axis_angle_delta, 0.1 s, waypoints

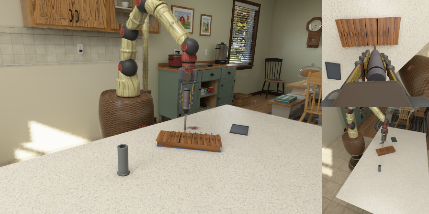R 567 2 188, -3 1 -100, -78 -63 2, 32. Base. Camera 1313 -823 474, -72 63 -27, 66 76 2

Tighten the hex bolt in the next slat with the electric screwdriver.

position: 0.0 -0.2 -0.2; rotation: -0.62 0.59 -0.52 0.5; gripper: 0.0
base: 0.0 -0.1 0.0
